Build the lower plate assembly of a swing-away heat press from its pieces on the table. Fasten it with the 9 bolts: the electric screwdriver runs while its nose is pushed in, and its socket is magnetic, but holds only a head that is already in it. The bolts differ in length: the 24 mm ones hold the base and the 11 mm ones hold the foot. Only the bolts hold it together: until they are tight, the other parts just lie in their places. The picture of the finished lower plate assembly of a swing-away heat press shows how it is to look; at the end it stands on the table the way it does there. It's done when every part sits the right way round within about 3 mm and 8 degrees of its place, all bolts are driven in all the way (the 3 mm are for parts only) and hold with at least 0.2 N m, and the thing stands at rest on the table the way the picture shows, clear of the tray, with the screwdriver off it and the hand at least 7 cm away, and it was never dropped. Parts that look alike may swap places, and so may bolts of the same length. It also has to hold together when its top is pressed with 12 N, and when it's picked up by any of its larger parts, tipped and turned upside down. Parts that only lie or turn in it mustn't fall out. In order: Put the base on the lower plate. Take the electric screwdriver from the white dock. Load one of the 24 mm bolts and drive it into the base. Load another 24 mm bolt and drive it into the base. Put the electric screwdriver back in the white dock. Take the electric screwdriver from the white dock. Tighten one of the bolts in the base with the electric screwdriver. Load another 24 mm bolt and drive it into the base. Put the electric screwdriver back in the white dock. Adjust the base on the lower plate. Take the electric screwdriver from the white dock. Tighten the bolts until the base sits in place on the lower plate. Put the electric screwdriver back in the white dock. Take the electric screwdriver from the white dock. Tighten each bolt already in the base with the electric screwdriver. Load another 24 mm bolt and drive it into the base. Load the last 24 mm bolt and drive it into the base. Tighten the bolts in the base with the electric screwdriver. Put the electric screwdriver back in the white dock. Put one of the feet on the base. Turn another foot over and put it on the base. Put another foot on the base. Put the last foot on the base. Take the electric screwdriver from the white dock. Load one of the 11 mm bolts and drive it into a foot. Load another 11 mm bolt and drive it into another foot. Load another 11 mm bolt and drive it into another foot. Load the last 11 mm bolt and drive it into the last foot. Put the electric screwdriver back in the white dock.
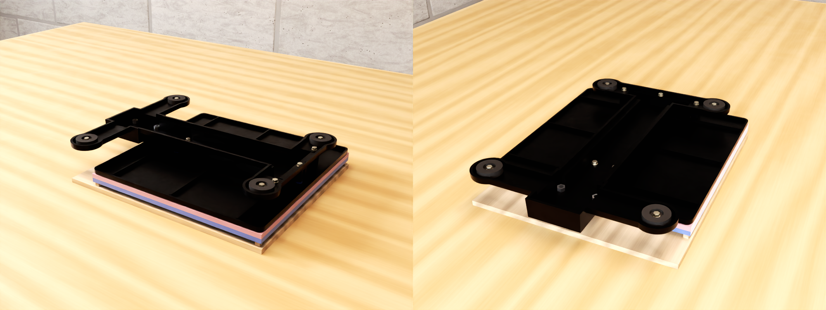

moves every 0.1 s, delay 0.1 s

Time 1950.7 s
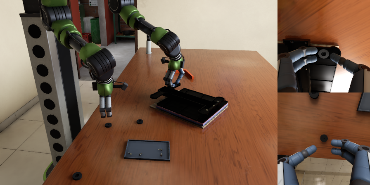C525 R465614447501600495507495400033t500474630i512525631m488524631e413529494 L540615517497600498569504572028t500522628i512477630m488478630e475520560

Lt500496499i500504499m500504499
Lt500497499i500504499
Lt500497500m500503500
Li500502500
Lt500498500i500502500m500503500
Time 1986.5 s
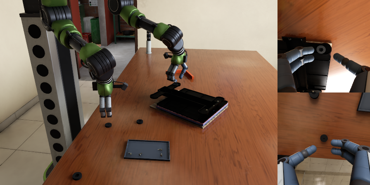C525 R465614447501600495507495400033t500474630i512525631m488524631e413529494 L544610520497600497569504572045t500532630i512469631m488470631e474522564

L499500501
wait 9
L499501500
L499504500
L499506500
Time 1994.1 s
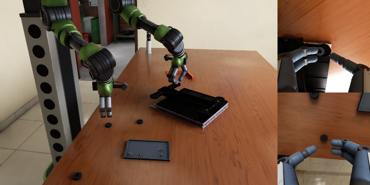C525 R465614447501600495507495400033t500474630i512525631m488524631e413529494 L544612521497600497569504572029t500524630i512478631m488478631e475521563

L499476501
L499481501
L499488501
hold
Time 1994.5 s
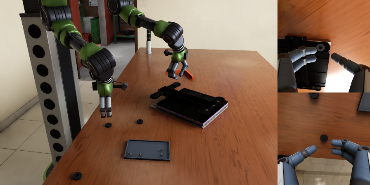C525 R465614447501600495507495400033t500474630i512525631m488524631e413529494 L544605521497600497569504572034t500526630i512475631m488475631e472523565

hold
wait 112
L499500501
L498502500
L497505499
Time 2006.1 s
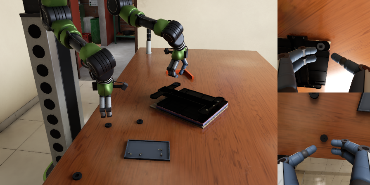C525 R465614447501600495507495400033t500474630i512525631m488524631e413529494 L544604521497600497569504572034t500526630i512475631m488475631e472523565

L496509498
L495512497500499499500
L495515496
L495515496
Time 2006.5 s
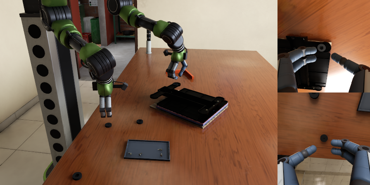C525 R465614447501600495507495400033t500474630i512525631m488524631e413529494 L543607520497600497569504573034t500526630i512475631m488475631e473522564

L496512497500499500500
L496508499
hold
hold
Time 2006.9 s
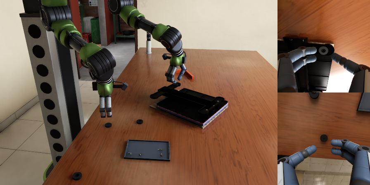C525 R465614447501600495507495400033t500474630i512525631m488524631e413529494 L542611519497600497568504573034t500526630i512475631m488475631e474521563

hold
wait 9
L500501500
L500503500
L499505500
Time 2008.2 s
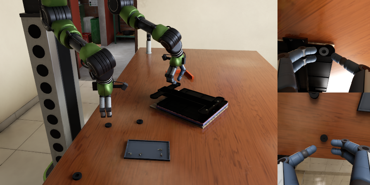C525 R465614447501600495507495400033t500474630i512525631m488524631e413529494 L542612519497600497568504573034t500526630i512475631m488475631e474521563

L499506501
L499506501
L499504501
L499503501
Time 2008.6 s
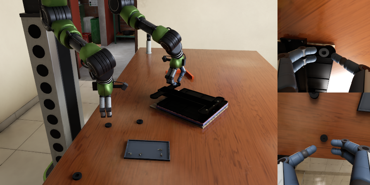C525 R465614447501600495507495400033t500474630i512525631m488524631e413529494 L542614519497600497568504573034t500526630i512475631m488475631e475521562

L499503501
hold
L499502501
L499502501
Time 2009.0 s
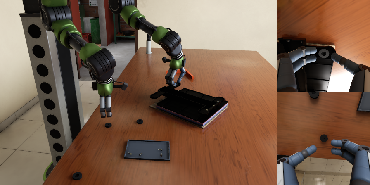C525 R465614447501600495507495400033t500474630i512525631m488524631e413529494 L542615519497600497568504573034t500526629i512475631m488475631e475521561

L499499501
hold
hold
hold
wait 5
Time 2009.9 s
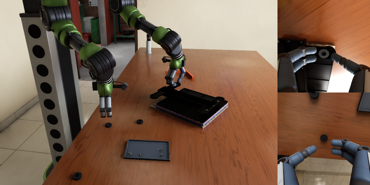C525 R465614447501600495507495400033t500474630i512525631m488524631e413529494 L542614519497600497568504573032t500525629i512476631m488476630e475521562

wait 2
Lt500499500i500501500m500501500
Li500501499m500501499
Lt500496499i500503499m500503499
Lt500494497i500505498m500505498
hold
Lt500496498
Lt500497500i500503500m500503500
hold
Lt500498500i500503500m500503500
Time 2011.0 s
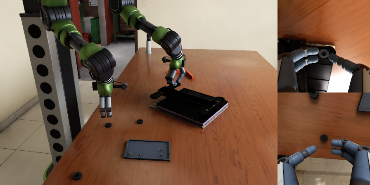C525 R465614447501600495507495400033t500474630i512525631m488524631e413529494 L542614519497600497568504573019t500518627i512482629m488482629e475521561

Lt500497500i500503500m500503500
Lt500502502i500499501m500499501
Lt500502502i500499501m500499501
Lt500499500i500501500m500501500
Lt500496498i500504499m500503499
Lt500495498m500504499
L500499501
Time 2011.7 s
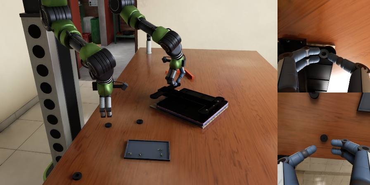C525 R465614447501600495507495400033t500474630i512525631m488524631e413529494 L542614519497600497568504573016t500517628i512484629m488484629e475521561

L500499502t500503503i500498502m500498502
L501499503t500504503i500497502m500497502
L502499504
L503499505
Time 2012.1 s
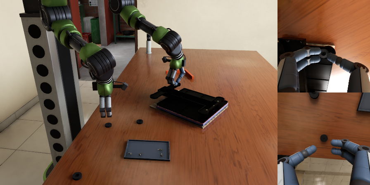C525 R465614447501600495507495400033t500474630i512525631m488524631e413529494 L542614519497600497568504573016t500517629i512484631m488484631e475521562

L504499505
L504499505
L503499504
L502499504
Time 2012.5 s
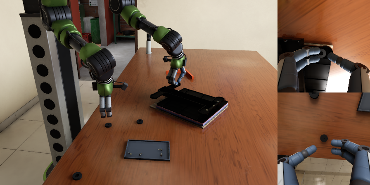C525 R465614447501600495507495400033t500474630i512525631m488524631e413529494 L544614521497600497568504573018t500518630i512483631m488483631e476521562

hold
hold
hold
hold
